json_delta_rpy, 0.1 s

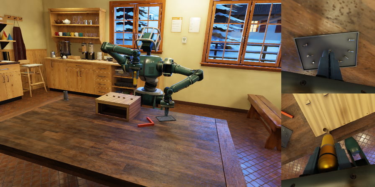R 318 -29 1077, 0 0 -100, -21 -98 0, 31. L 387 285 799, 0 0 -100, 25 -97 0, 2. Base. Camera 1799 502 1369, -92 -29 -27, -32 95 5

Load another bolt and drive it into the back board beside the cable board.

{"right": {"position": {"x": 1.2, "y": -0.1, "z": 2.4}, "grip": 0.00}, "left": {"grip": 0.00}}
